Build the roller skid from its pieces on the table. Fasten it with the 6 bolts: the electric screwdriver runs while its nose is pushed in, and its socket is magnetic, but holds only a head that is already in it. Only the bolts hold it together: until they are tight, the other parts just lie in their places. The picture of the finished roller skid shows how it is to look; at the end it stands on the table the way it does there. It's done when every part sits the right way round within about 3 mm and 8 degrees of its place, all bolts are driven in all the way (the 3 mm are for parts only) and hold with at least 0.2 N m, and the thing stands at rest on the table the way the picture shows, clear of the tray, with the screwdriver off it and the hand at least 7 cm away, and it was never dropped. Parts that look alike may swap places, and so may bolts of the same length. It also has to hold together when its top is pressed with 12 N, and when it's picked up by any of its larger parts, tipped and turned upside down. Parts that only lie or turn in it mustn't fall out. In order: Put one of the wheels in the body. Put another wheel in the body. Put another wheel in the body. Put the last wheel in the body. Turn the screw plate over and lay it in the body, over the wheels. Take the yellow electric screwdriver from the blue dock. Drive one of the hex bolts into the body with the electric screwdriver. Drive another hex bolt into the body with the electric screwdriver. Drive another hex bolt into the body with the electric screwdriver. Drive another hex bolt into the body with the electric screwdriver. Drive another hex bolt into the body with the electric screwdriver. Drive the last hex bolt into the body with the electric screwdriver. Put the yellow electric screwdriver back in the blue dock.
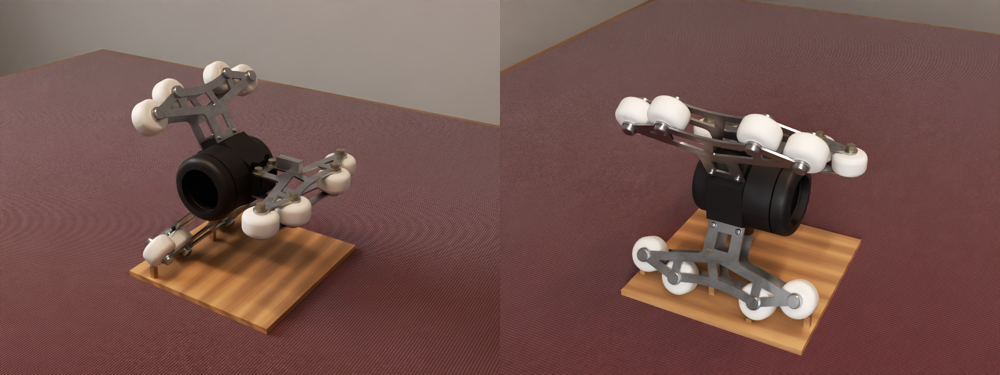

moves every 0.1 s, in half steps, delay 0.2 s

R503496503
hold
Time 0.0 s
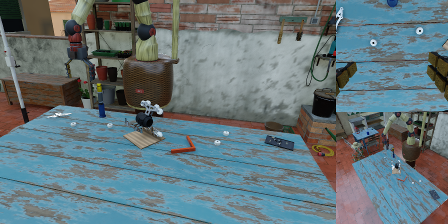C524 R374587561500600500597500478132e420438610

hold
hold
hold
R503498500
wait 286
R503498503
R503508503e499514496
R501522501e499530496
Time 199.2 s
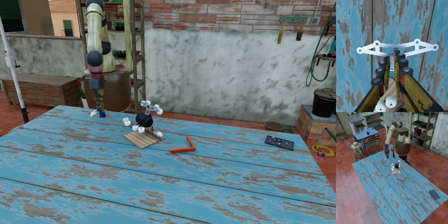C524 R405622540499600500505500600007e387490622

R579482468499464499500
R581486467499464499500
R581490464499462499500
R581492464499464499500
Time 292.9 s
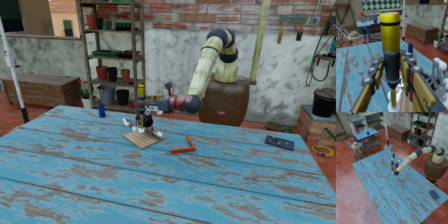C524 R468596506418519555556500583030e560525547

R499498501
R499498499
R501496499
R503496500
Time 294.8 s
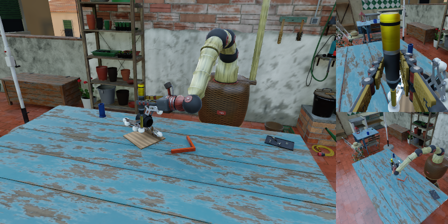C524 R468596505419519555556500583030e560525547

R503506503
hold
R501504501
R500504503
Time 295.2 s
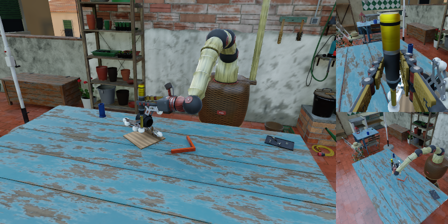C524 R468596505419519555556500583030e560526546

hold
hold
hold
R501504501
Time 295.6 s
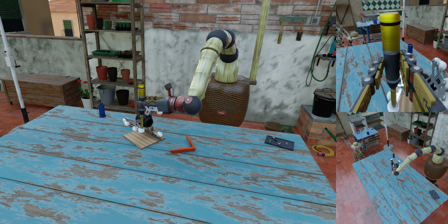C524 R468597506419519555556499583030e560526546

hold
hold
R500504503
hold
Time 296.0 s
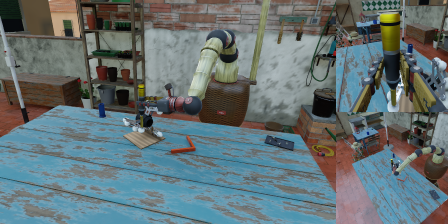C524 R468597505419518555556499583030e560527546

hold
R500506503
hold
hold
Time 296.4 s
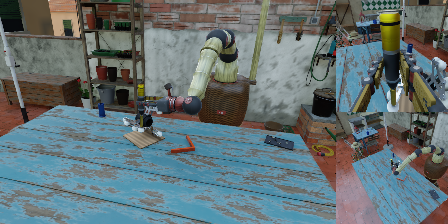C524 R468597505419518555556499583030e560527546

hold
hold
hold
R500508503
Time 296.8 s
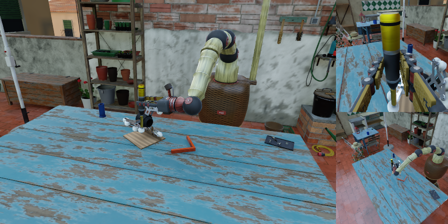C524 R468597505419518555556499583030e560527546

hold
hold
hold
R500510503
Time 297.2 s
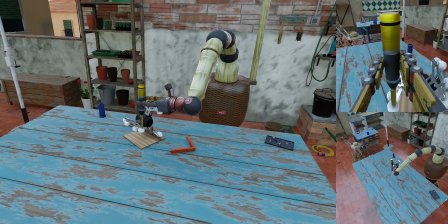C524 R468597505419518555556499583030e560527546

hold
hold
hold
R499512501
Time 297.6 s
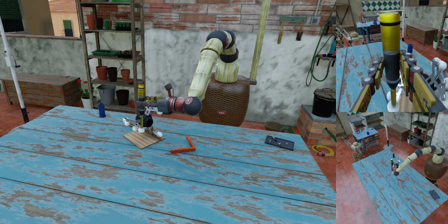C524 R468597505419518555556499583030e560527546

hold
R500512503
hold
hold
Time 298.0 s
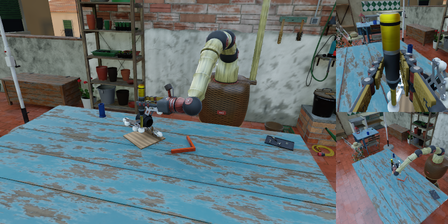C524 R468597505419518555556499583030e560528546

hold
R500496503500500500500
R498496504499500499500
hold
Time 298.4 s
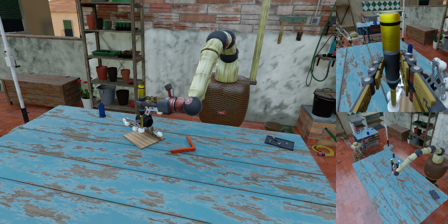C524 R468597505419517555556498583030e560528546

hold
hold
hold
hold
